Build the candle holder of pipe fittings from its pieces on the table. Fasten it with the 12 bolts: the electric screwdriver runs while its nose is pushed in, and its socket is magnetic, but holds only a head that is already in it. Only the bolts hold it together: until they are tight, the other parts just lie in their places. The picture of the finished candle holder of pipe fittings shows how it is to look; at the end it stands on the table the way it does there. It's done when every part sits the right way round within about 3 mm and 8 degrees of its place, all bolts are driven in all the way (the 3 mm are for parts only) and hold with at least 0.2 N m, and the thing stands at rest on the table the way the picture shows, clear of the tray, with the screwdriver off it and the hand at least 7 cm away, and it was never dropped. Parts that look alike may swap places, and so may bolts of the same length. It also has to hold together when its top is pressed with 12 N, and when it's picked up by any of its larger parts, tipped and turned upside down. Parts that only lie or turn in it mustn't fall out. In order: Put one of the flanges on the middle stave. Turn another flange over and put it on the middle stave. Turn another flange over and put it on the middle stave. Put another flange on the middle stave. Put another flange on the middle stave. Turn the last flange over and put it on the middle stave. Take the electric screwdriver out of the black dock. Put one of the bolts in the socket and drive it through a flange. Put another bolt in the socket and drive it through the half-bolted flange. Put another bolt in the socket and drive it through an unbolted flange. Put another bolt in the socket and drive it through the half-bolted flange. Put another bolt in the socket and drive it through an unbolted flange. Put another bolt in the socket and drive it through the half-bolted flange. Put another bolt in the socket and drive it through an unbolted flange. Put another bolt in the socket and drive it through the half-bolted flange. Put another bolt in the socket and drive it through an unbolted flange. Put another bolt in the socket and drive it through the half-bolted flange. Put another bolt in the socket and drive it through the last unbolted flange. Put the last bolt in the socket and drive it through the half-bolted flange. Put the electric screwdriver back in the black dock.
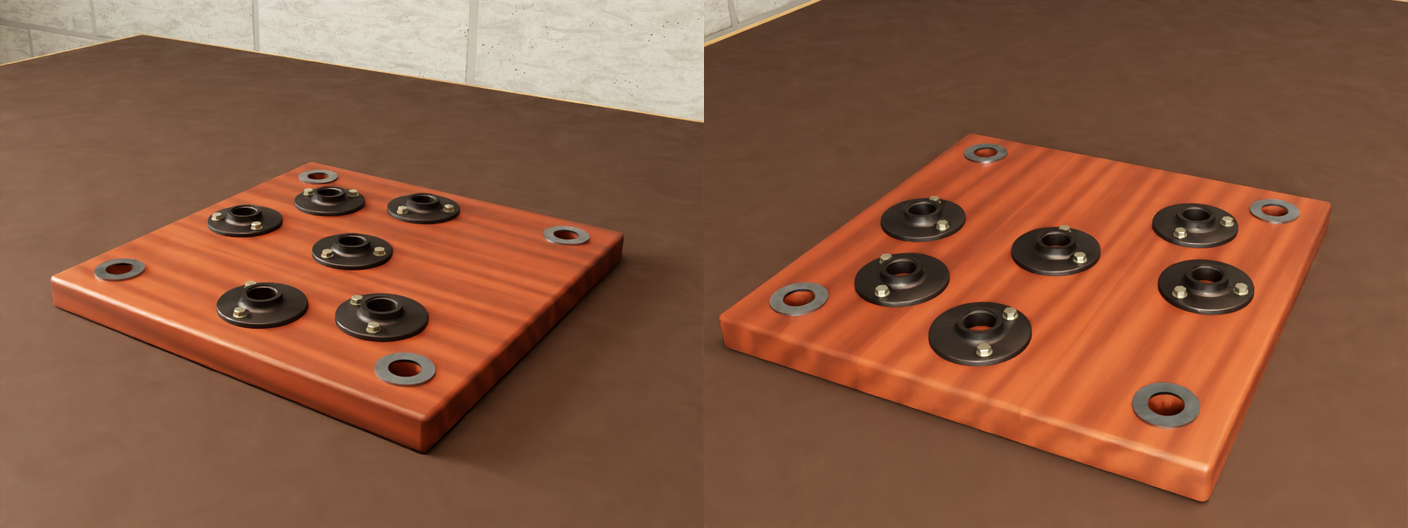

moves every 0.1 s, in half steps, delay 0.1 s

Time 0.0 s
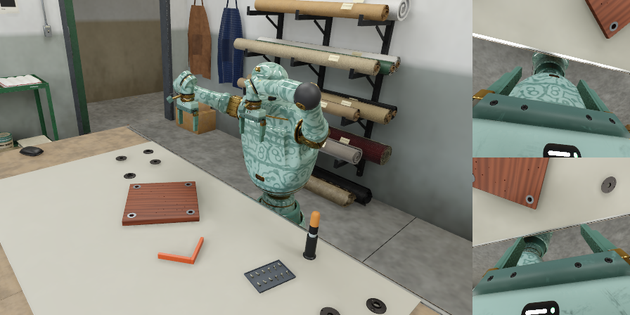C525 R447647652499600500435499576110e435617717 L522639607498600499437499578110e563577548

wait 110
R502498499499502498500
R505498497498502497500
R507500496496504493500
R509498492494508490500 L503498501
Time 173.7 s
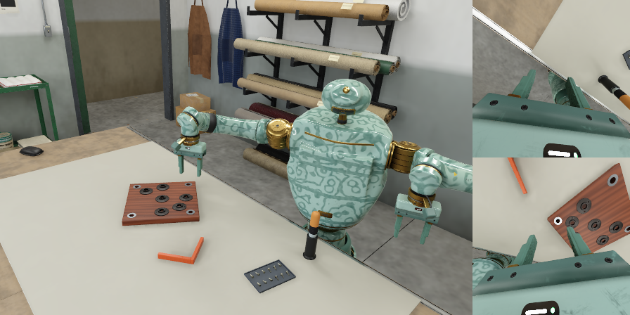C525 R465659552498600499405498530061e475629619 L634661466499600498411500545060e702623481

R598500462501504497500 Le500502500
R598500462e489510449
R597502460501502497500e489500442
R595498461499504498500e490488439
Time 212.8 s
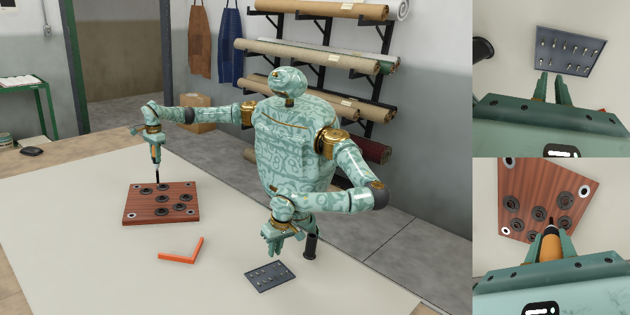C525 R416670605501600496436504577031e445637668 L539702492495600504409497459016e615641493

R482520508 L508530493
R493516504502500503500 L503522501496500498500
R498510501e500516496 L501514502
R500504500 L501508502
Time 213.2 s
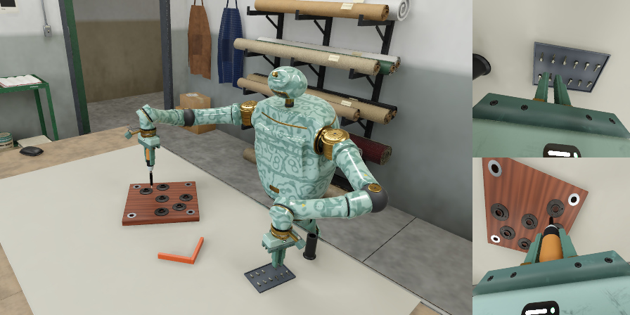C525 R410675608498600499436499577031e446640667 L542709489500600499408500460012e614644493

R500500500
hold
hold
hold
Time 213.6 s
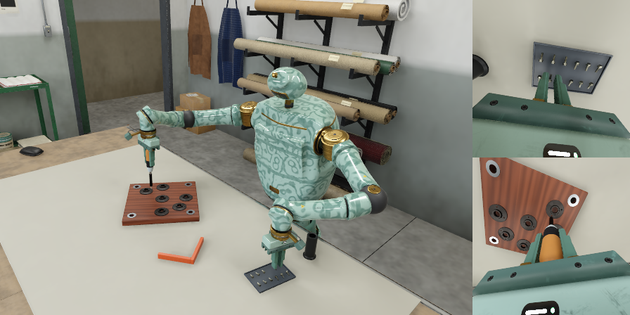C525 R410676608498600499436499577031e445642666 L542711489500600498408500460012e614644493

hold
hold
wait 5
R501500502
R499502503
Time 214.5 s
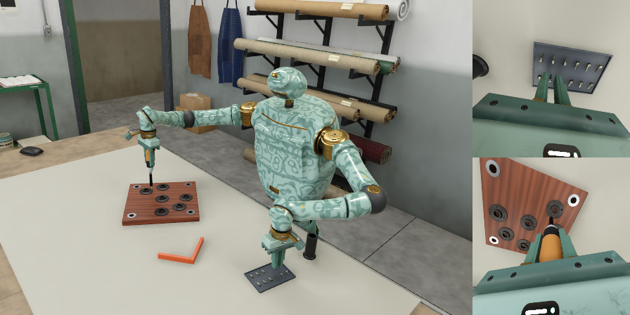C525 R410676608498600499436499577031e445642666 L542711489500600498408500460012e614644493

R498502501
R498502501
R500504500
R500504500
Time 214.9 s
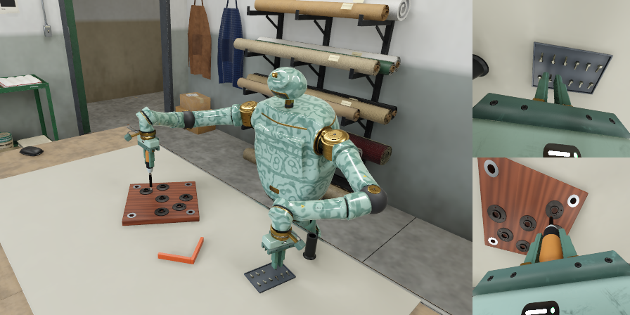C525 R409677608498600499436499577031e446643666 L542711489500600498408500460012e614644493

R498504501
R498504501
R501506502
R503508501
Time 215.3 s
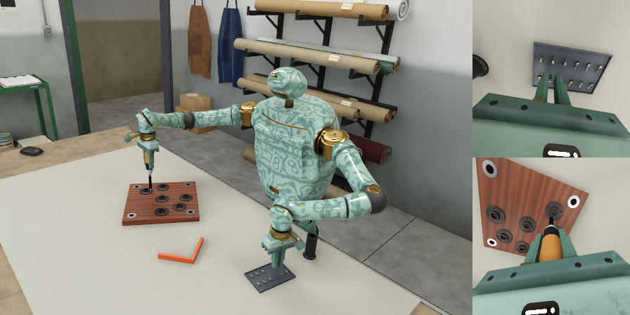C525 R409679608498600499436499577031e446643666 L542711489500600498408500460012e614644493

R501496502
hold
R500498500
hold
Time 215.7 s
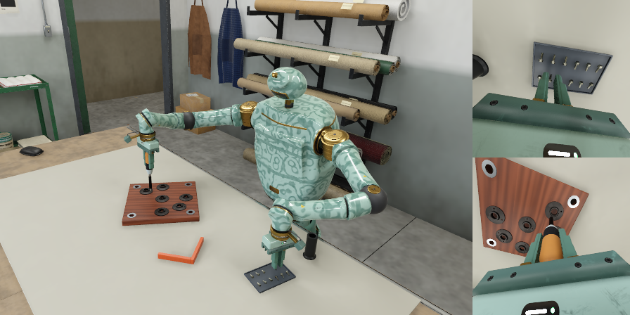C525 R409679608498600499436499577031e446643666 L542711489500600498408500460012e613644493

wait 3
R503498501
R506500499
hold
R499500503
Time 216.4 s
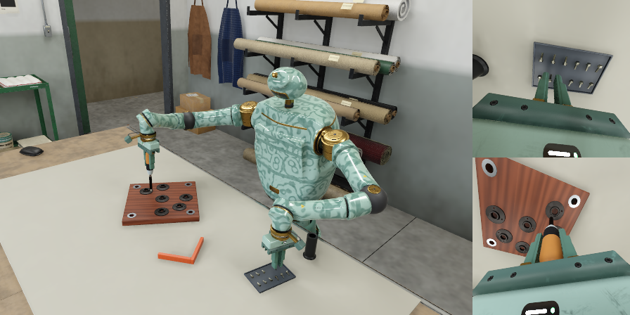C525 R409679607497600500436499577031e446644666 L542711489500600498408500460012e614644493

R498500504
R496500505
hold
R500500500
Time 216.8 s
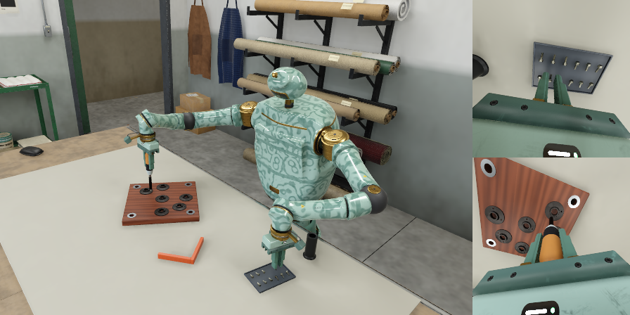C525 R409680608498600499436500577031e446644667 L542711489500600498408500460012e614644493

R502500496
R503500494
R502498496
R501500502
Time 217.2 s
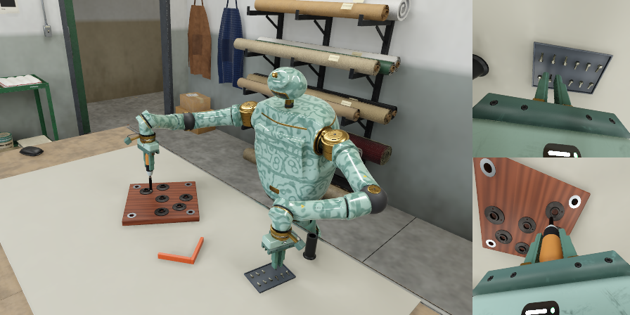C525 R409680607498600500436499577031e446644666 L542711489500600498408500460012e613644493

R500500504
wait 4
R501498502
R501502502
R501508502
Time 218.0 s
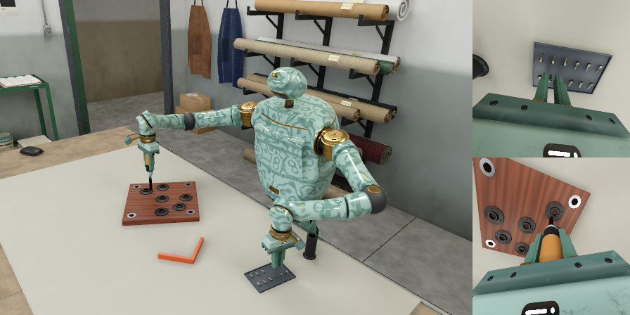C525 R409681608498600499436499577031e446645667 L542711489500600498408500460012e614644493

R498510501
R498510501
hold
hold
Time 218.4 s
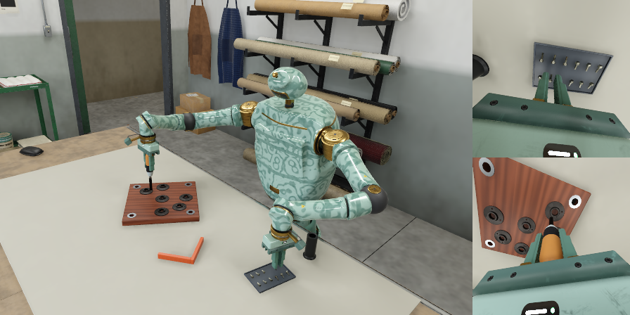C525 R409682608498600499436499577031e446645666 L542711489500600498408500460012e613644493

R501508502
R501510502
hold
R498508501
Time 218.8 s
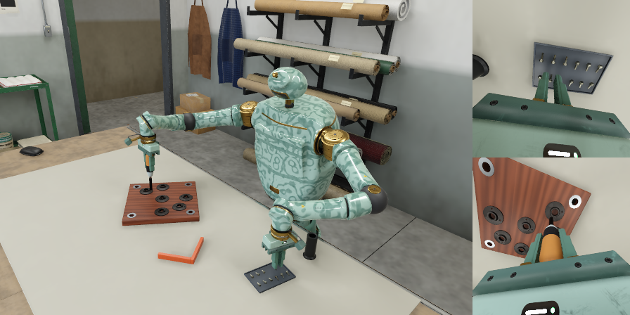C525 R409682608498600499436499577031e446645667 L542711489500600498408500460012e613644493

hold
hold
Re497480511
R501510502
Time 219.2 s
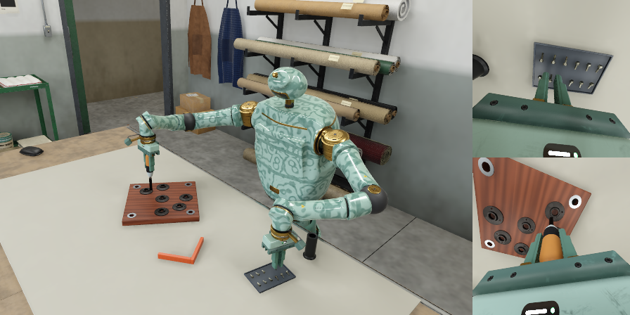C525 R409682608498600499436499577031e446645666 L542711489500600498408500460012e613644493

hold
hold
R498510501
hold
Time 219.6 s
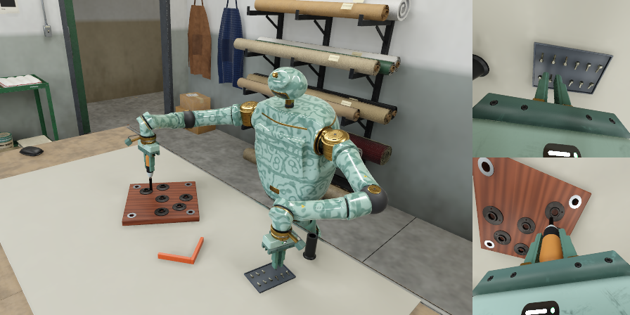C525 R409682608498600499436499577031e446642668 L542711489500600498408500460012e614644493

hold
hold
hold
R500510500
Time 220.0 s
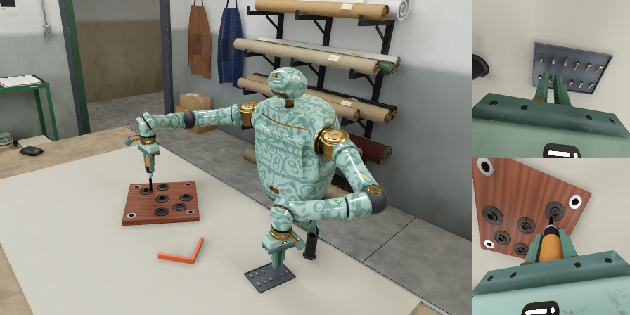C525 R409683608498600499436499577031e446643668 L542711489500600498408500460012e614644493

hold
hold
hold
R499510503
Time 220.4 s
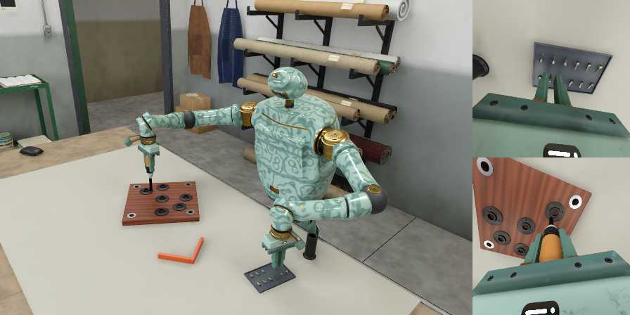C525 R409683608498600499436499577031e446643668 L542711489500600498408500460012e613644493

hold
hold
hold
R500510500
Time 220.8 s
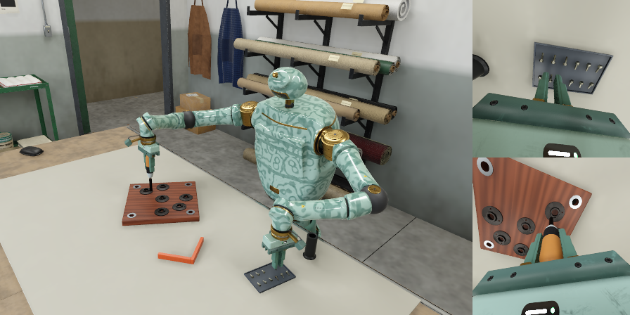C525 R409683608498600499436499577031e446643668 L542711489500600498408500460012e614644493

hold
hold
hold
R499510503
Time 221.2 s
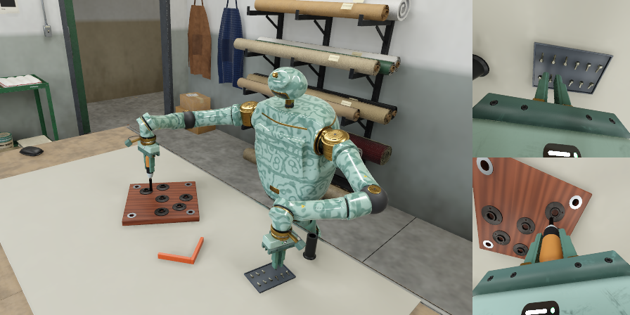C525 R409683608498600499435499576031e446643668 L542711489500600498408500460012e614644493

hold
hold
hold
L500500500500500500503
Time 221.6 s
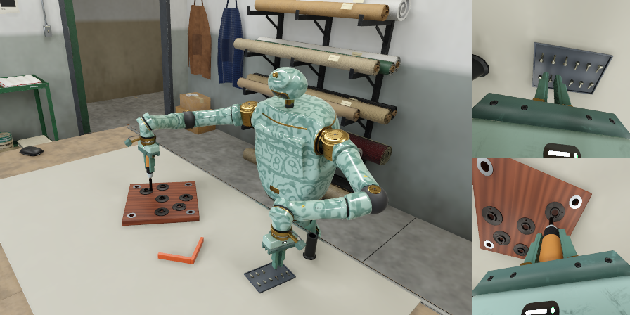C525 R409683608498600499436499577031e446643668 L542711489500600498408500460012e614644493

L500504500
L500508500500500500495
L498508501500502500500
L498508501
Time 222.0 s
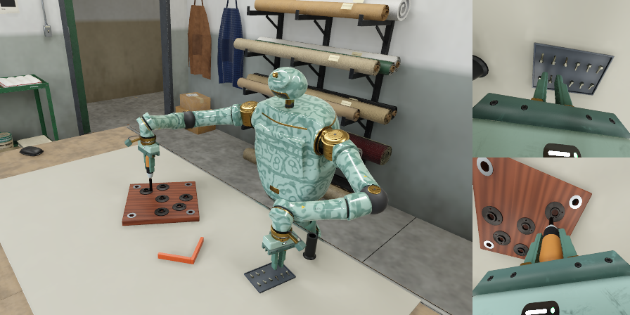C525 R409683608498600499436499577031e446643668 L542711489500600498408499460012e614645493

L498508501
L498508501
L500506500
L500508500
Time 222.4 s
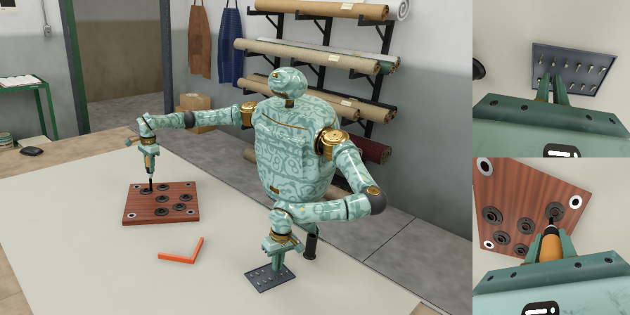C525 R409683608498600499436499577031e446643668 L542714489500600498408500461009e613646494

L498508501
L498508501
L500508500
L500506500
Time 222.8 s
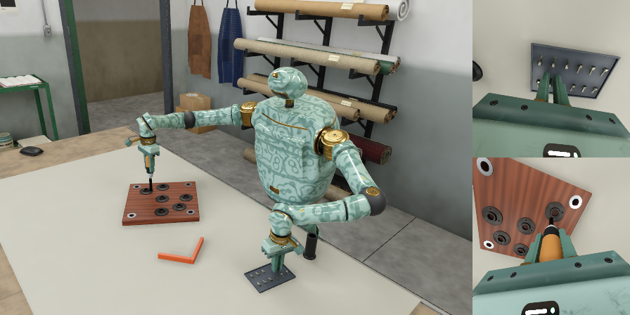C525 R409683608498600499436499577031e446643668 L542715489500600498408499461009e613647494

L500500500
hold
hold
hold
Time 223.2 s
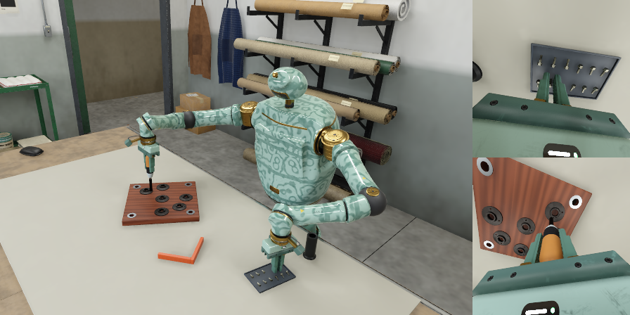C525 R409683608498600499436499577031e446643668 L542715489500600498408499461009e613647494

hold
hold
L500500500500500500491
hold
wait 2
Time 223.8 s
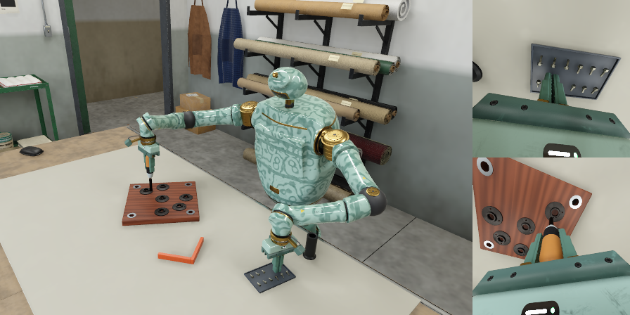C525 R409683608498600499436499577031e446643668 L542715489500600498408499461002e613647494

hold
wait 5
L498496501
L498486501
L498476501
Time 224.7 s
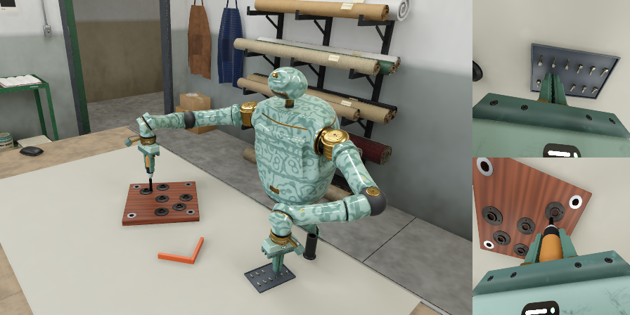C525 R409683608498600499436499577031e446643668 L542714489500600498408499461002e613646494

L498474501
L500476500
L500486500
hold
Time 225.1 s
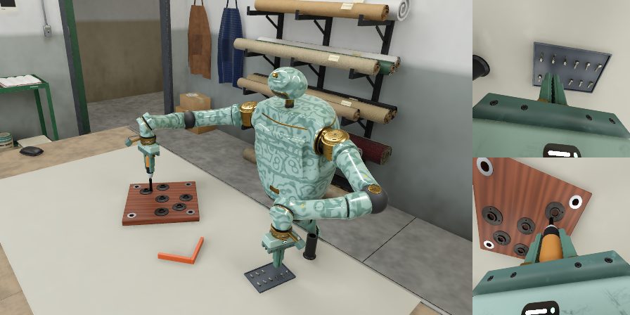C525 R409683608498600499436499577031e446643668 L542709489500600498408499461002e614644493

hold
hold
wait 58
R498508501 L500496500
R499494503 L498480501
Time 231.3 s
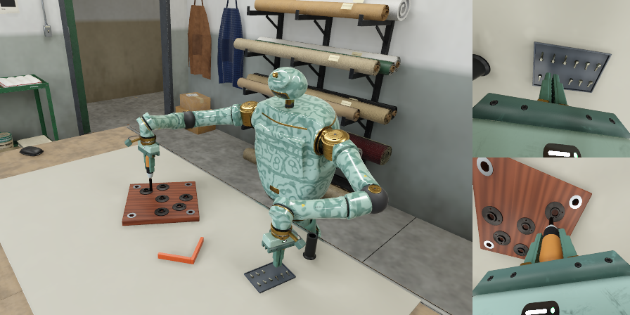C525 R409683608498600499436499577031e446643668 L542709489500600498408499461002e614644493

R499474503 L494464506501500502500
R502460503 L480460530508496507500
R507444500 L466464552517494513500
R531448486496500498500 L454472573525492520500
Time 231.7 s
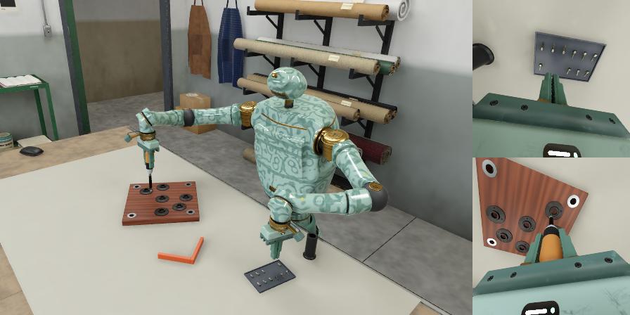C525 R410675608497600499436499577031e445638668 L537701495495600504409497459002e613642493

R556454472493500492500 L445478585530490524500
R576460463491500492500 L439482591532490523500
R589464455490500490500 L436480593532490523500
R596472454490500490500 L437480594532492523500
